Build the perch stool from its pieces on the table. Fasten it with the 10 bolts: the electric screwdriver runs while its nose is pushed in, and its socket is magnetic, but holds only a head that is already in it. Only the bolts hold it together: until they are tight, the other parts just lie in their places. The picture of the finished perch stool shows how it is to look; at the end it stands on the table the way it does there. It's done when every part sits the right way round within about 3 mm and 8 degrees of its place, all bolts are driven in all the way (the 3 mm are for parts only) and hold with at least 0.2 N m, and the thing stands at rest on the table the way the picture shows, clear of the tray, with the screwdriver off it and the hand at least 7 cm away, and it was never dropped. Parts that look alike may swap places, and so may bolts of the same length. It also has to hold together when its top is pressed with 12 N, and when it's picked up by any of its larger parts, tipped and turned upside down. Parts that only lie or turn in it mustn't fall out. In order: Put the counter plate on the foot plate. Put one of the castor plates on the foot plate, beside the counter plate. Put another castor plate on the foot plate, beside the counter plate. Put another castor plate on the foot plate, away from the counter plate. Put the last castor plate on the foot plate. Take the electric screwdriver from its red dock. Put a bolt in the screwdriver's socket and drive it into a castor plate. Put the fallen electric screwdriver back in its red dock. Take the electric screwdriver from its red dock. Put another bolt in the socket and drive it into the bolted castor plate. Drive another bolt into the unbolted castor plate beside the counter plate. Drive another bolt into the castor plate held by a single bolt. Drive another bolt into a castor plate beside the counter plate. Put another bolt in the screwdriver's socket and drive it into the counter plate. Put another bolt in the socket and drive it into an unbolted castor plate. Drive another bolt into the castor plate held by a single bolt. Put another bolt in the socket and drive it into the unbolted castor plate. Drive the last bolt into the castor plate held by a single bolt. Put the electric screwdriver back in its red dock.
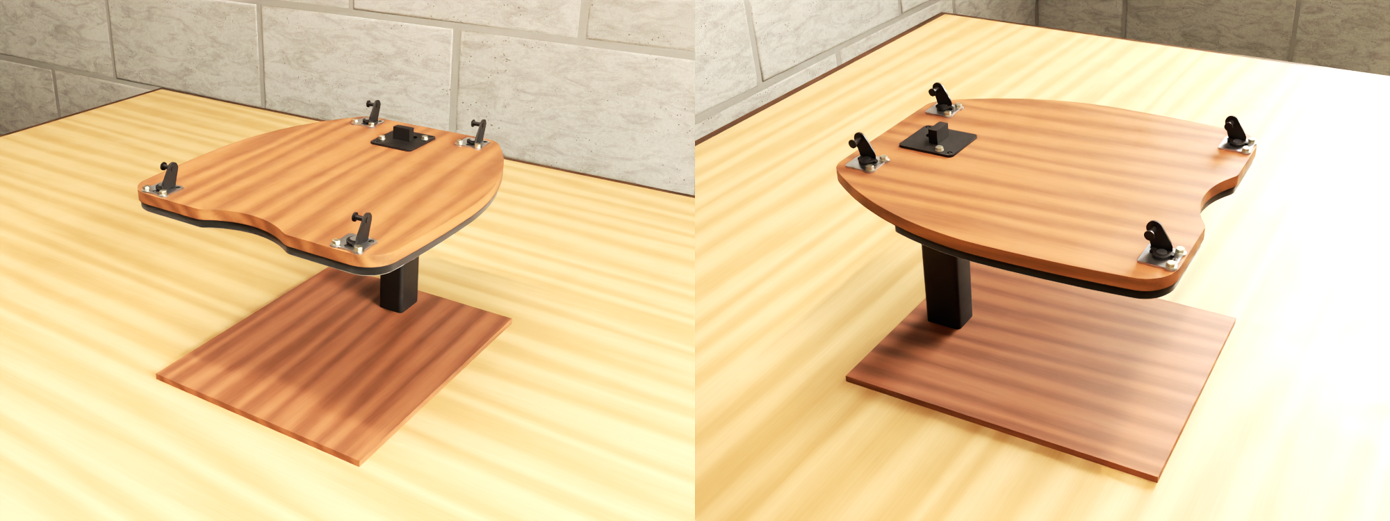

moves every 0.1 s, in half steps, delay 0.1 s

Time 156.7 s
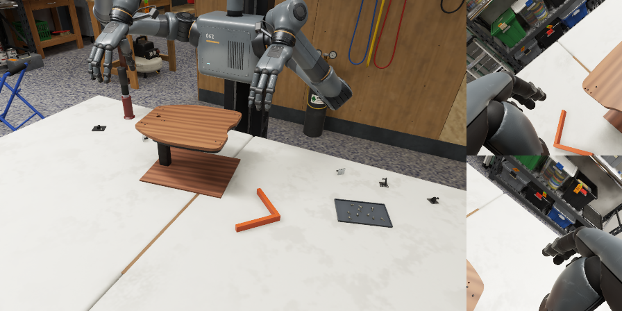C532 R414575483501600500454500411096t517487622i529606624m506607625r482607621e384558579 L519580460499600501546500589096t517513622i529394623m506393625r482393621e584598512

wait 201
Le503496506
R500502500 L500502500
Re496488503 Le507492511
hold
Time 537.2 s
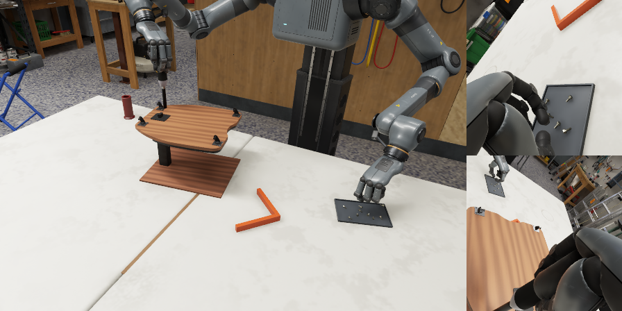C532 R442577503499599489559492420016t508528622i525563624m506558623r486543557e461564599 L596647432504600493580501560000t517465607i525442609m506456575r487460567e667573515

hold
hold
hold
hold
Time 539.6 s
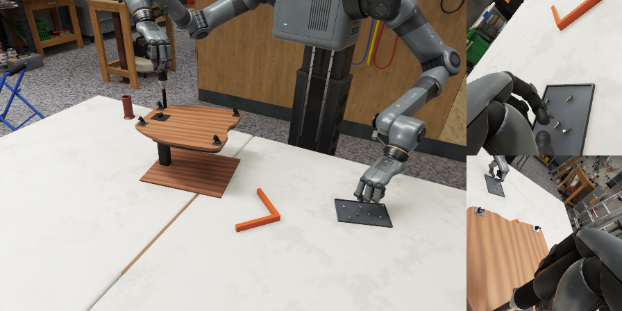C532 R442577503499599489559492420016t508528622i525563624m506558623r486543557e461564599 L596647432504600493580501560000t517465607i525442609m506456575r487460567e667573515

hold
hold
hold
hold
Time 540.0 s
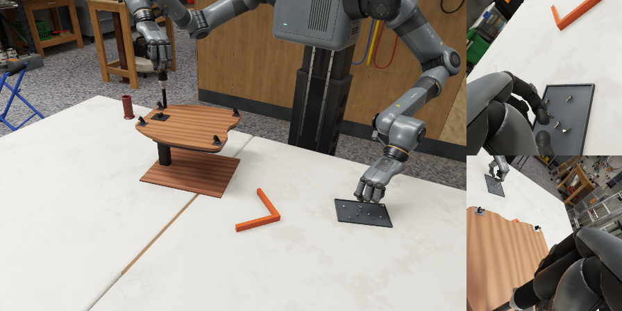C532 R442577503499599489559492420016t508528622i525563624m506558623r486543557e461564599 L596647432504600493580501560000t517465607i525442609m506456575r487460567e667573515

hold
hold
hold
hold
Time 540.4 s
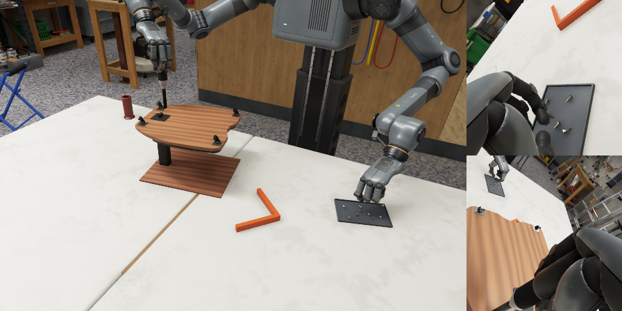C532 R442577503499599489559492420015t508528622i525563624m506557622r486543557e461564599 L596647432504600493580501560000t517465607i525442609m506456575r487460567e667573515

hold
hold
hold
Rm500488494
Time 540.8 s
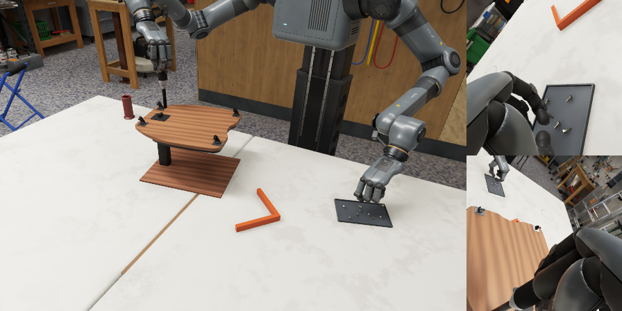C532 R442577503499599489559492420015t508528622i525563624m506557622r486543557e461564599 L596647432504600493580501560000t517465607i525442609m506456575r487460567e667573515

hold
hold
hold
hold
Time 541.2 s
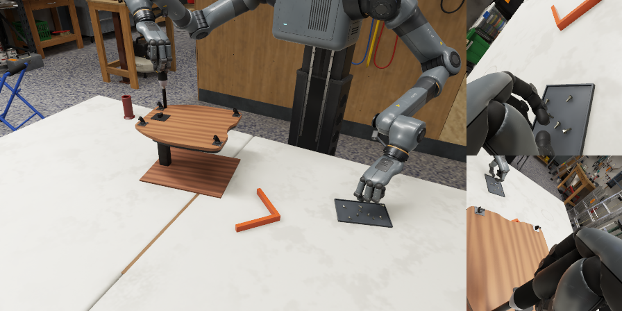C532 R442577503499599489559492420015t508528622i525563624m506557623r486543557e461564599 L596647432504600493580501560000t517465607i525442609m506456575r487460567e667573515

hold
hold
hold
hold
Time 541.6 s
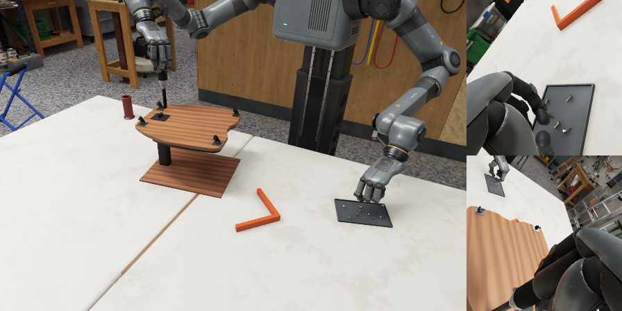C532 R442577503499599489559492420015t508528622i525563624m506557622r486543557e461564599 L596647432504600493580501560000t517465607i525442609m506456575r487460567e667573515

hold
hold
hold
hold
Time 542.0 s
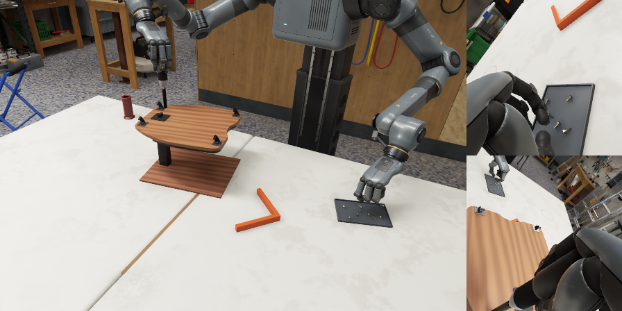C532 R442577503499599489559492420015t508528622i525563624m506557622r486543557e461564599 L596647432504600493580501560000t517465607i525442609m506456575r487460567e667573515

hold
hold
hold
hold
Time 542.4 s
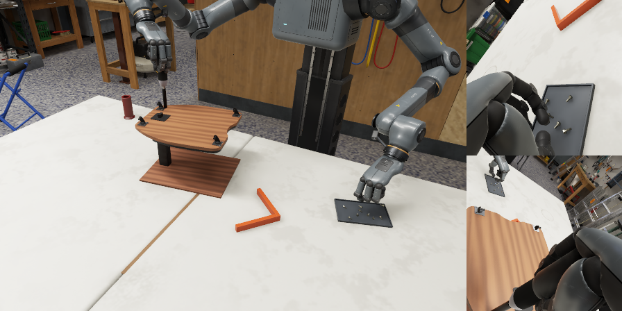C532 R442577503499599489559492420015t508528622i525563624m506556622r486543557e461564599 L596647432504600493580501560000t517465607i525442609m506456575r487460567e667573515

hold
hold
hold
hold
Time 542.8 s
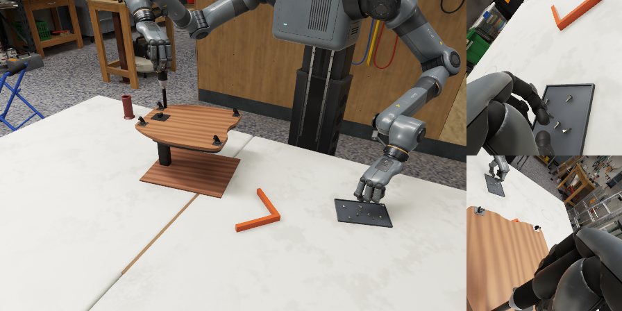C532 R442577503499599489559492420015t508528622i525563624m506556622r486543557e461564599 L596647432504600493580501560000t517465607i525442609m506456575r487460567e667573515

hold
hold
hold
hold
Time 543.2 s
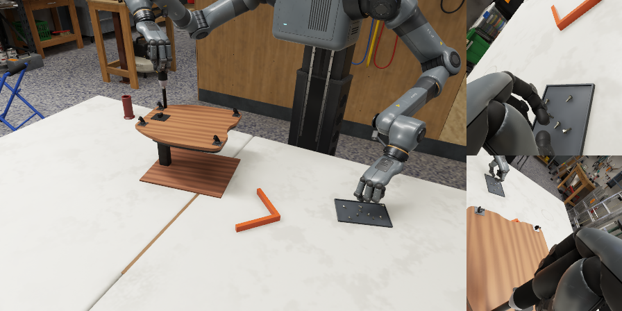C532 R442577503499599489559492420014t508529622i525563624m506556622r486543557e461564599 L596647432504600493580501560000t517465607i525442609m506456575r487460567e667573515

hold
hold
hold
hold
